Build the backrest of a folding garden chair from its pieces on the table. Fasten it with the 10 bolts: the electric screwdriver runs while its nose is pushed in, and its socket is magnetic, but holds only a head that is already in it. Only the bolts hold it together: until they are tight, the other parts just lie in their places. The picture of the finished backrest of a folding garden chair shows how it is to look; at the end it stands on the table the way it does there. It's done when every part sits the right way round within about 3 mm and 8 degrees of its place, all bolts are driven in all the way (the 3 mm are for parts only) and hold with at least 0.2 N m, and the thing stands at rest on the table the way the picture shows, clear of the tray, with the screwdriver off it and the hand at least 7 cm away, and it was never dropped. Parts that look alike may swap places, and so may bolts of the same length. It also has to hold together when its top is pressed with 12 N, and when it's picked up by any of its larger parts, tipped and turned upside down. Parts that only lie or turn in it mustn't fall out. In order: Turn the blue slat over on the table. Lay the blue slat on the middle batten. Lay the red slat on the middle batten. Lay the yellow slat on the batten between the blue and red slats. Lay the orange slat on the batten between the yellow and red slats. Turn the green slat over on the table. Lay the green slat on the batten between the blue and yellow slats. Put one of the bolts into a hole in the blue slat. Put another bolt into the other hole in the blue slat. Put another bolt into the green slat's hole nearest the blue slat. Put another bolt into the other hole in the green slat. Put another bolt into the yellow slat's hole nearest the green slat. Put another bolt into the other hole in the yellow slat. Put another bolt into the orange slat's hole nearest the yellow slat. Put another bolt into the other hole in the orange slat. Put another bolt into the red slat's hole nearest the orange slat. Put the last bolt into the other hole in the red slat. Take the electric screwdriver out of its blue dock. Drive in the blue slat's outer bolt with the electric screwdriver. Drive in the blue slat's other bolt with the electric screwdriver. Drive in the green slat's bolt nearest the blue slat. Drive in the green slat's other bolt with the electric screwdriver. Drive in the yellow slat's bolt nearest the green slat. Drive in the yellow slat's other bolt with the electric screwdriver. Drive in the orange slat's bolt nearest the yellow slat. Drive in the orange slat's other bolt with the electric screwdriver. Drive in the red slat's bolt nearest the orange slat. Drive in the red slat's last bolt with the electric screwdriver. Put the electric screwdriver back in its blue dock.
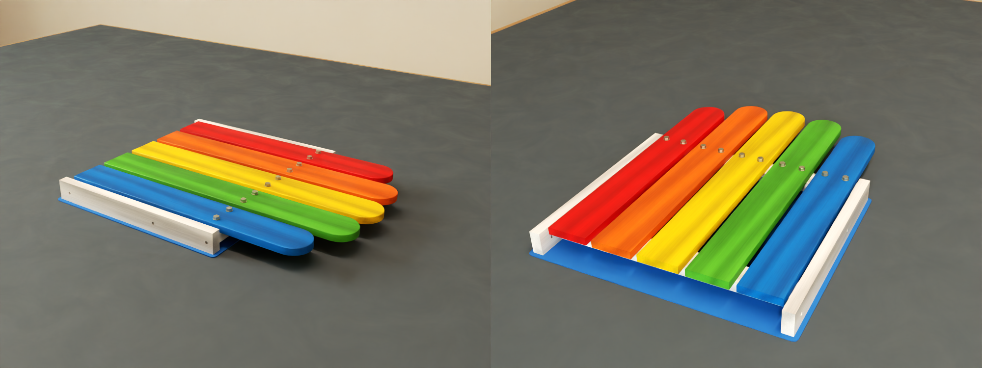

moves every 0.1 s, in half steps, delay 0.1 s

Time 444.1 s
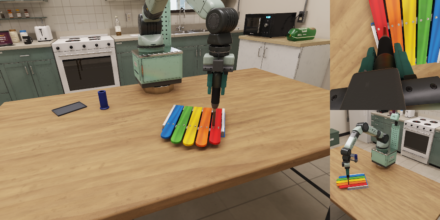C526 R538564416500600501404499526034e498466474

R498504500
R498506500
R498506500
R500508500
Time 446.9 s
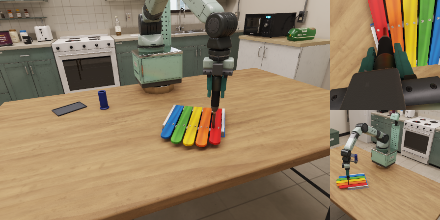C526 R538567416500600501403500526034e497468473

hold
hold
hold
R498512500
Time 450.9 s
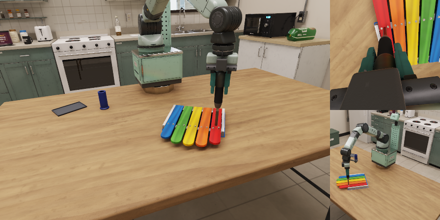C526 R541563415500600501404499526034e499467474

hold
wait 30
R502498500
R506500499
R508500499
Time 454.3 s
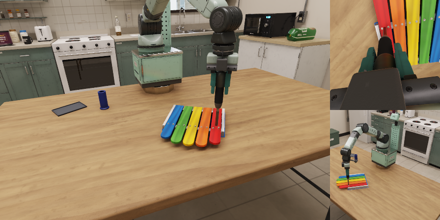C526 R541563415500600501404499526034e499468474

R508500499
R508502499
R508502499
R506502499
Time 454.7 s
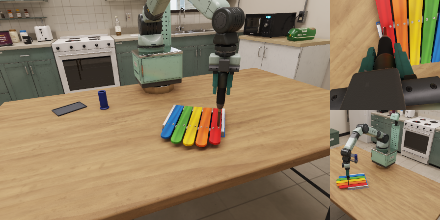C526 R543564414500600501404499526034e500469473

R504502500
R502502500
R500502500
R500502500
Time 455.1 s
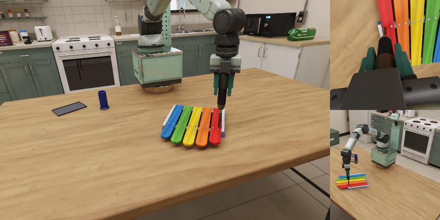C526 R544565414500600501404499526034e501469473

R500504500
R500506500
R498508500
R500508500
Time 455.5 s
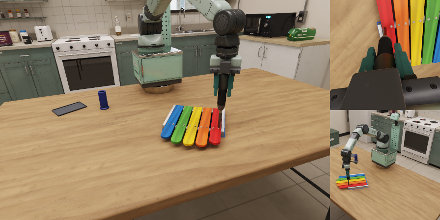C526 R543565415499600501404499526034e501470473

R500508500
R500508500
hold
hold
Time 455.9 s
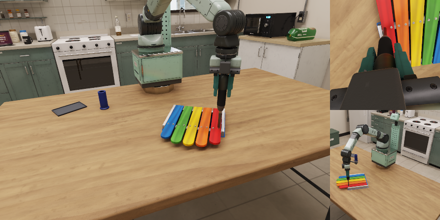C526 R543565414499600501404499526034e501470473

hold
hold
hold
R502504500
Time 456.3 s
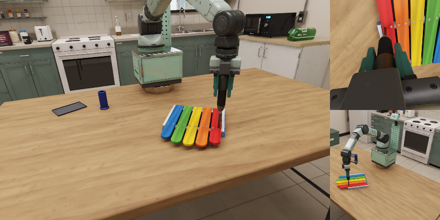C526 R543566414499600501404499526034e501470473

R502506498
hold
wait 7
R500506500
R498508500
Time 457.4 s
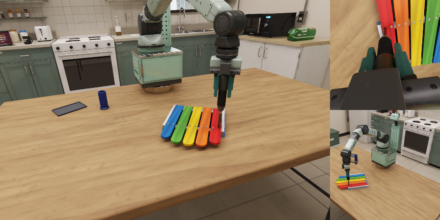C526 R544566414499600501404499526034e501471473

R498510500
R498512500
R498512502
R500512500
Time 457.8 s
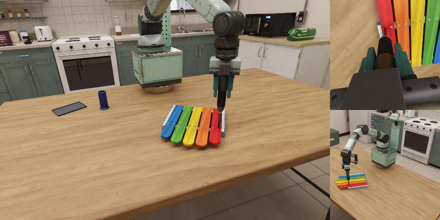C526 R543567414500600501404499526034e501470473

hold
hold
R498510502
hold
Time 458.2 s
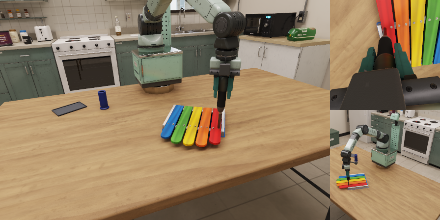C526 R543567414499600501404499526034e501471473

R498510502
R498512502
hold
hold
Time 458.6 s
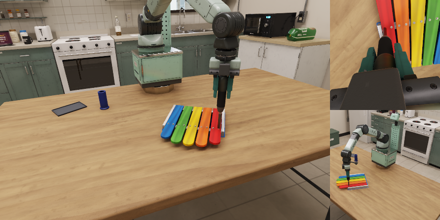C526 R543567415500600501404500526034e501470473

hold
hold
hold
R500510500
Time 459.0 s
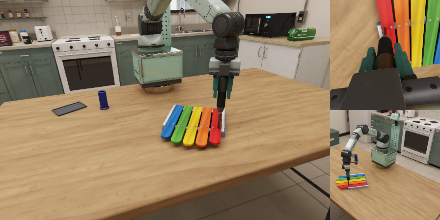C526 R543567415500600501404500526034e501470473

hold
hold
hold
R498510502
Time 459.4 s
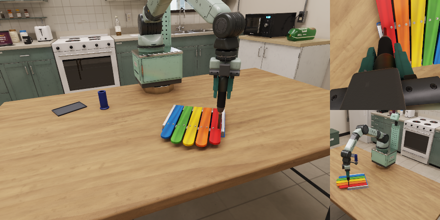C526 R543567415499600501404499526034e501471473

hold
hold
hold
hold
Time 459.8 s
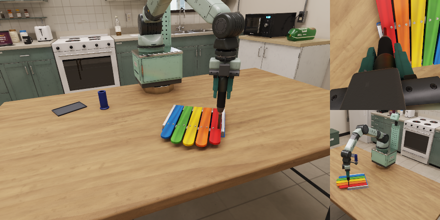C526 R543567415500600501404500526034e501470473

R498510502
hold
R498512500
hold
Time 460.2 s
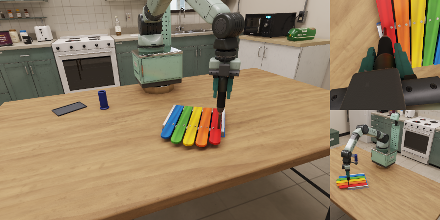C526 R543567415500600500404500526034e501471473

hold
hold
hold
hold
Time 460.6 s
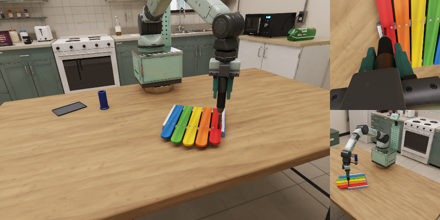C526 R543568415500600501404500526034e501471472

hold
hold
hold
hold
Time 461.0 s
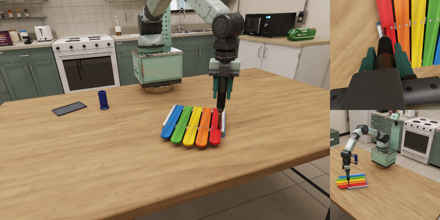C526 R543568415500600501403500526034e501471472

hold
hold
hold
R498498500
R498472498
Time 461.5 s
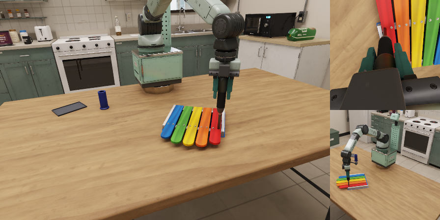C526 R543567415500600501403500526034e501470473

R498460496
R498468496
R500490500
hold
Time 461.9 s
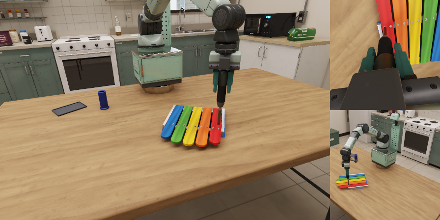C526 R543562414500600501404499526034e500468474

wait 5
R487496509500502500500
R466494521500504500500
R445490533500506500500
R427484543500508500500
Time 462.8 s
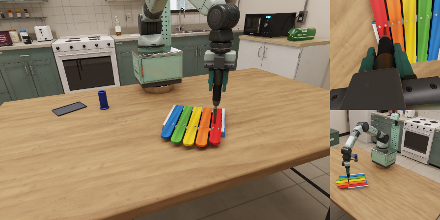C526 R536561418500600500404499529034e496462476

R418482547500508500500e443438531
R416486550500510500500
R414486552502510500500
R416486550502510500500
